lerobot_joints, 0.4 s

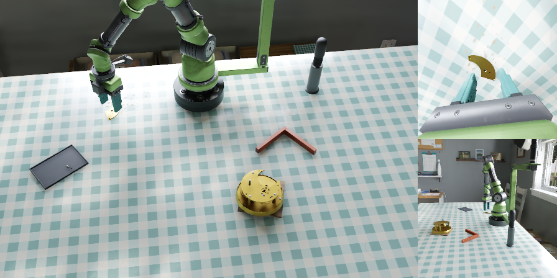R joints 37 20 -47 133 15 42 -70, 53 -291 805, 0 0 -100, 69 72 0, 50. Camera 1229 -98 1974, -64 7 -76, 11 99 0
{"j1.pos": 37.1, "j2.pos": 20.5, "j3.pos": -46.6, "j4.pos": 132.5, "j5.pos": 14.8, "j6.pos": 41.5, "j7.pos": -70.3, "grip.pos": 53}

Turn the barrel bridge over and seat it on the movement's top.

{"j1.pos": 41.0, "j2.pos": 24.1, "j3.pos": -42.5, "j4.pos": 133.3, "j5.pos": 21.3, "j6.pos": 37.3, "j7.pos": -73.0, "grip.pos": 53}
